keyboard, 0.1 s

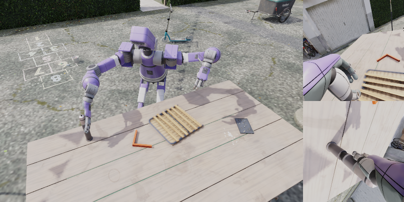R -493 882 858, -81 43 -40, 58 53 -62, 29, tips 55 104 74, 27 143 97, 4 154 102, -18 144 98. L 291 751 1040, -24 97 -3, 25 9 96, 24, tips 15 -27 124, 24 -66 125, 7 -67 125, -10 -40 66. Base. Camera 1063, -1 64 76, 100 1 0

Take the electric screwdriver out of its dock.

R> a2 s1 x1 L> x1
